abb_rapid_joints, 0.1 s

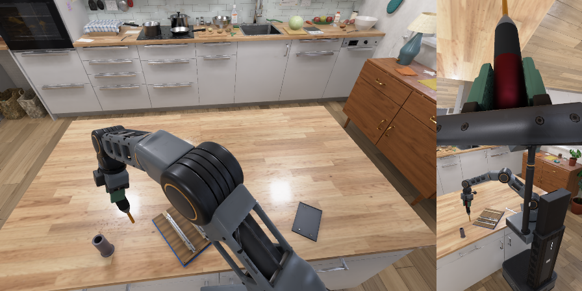R joints -46 42 71 16 65 96, 418 446 288, -15 21 -97, -83 -56 1, 34. Torso joints 555. Base. Camera 23 161 829, 73 -5 -68, -7 -100 0
MoveAbsJ [-46.5,42.0,71.1,16.2,64.5,95.9], vmax, fine, tool0;
g_MoveTo 34.4;
Set_torso [555.4];
Set_base [0.0,0.0,0.0];

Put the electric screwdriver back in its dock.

MoveAbsJ [-50.7,44.3,64.7,15.8,66.7,102.1], vmax, fine, tool0;
g_MoveTo 1.3;
Set_base [-0.1,0.0,0.0];
